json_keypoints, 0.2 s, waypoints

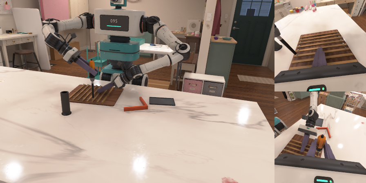R 503 41 180, -26 74 -62, 94 33 0, 27. L 398 12 31, 13 -84 -53, -99 -16 0, 0. Base. Camera 1454 561 495, -89 -26 -37, -30 95 4
{"right": {"points": [533.9, -47.8, 254.2, 480.7, 33.5, 180.1, 524.9, 48.9, 180.0]}, "left": {"points": [382.6, 113.0, 94.2, 388.6, 10.7, 30.9, 408.3, 13.8, 30.9]}, "base": [0.0, 0.0, 0.000]}

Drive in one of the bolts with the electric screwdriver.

{"right": {"points": [534.1, -48.0, 254.7, 493.5, 37.8, 180.5, 512.4, 44.3, 180.5]}, "left": {"points": [382.2, 113.3, 92.3, 387.9, 11.5, 28.3, 407.7, 14.6, 28.3]}}
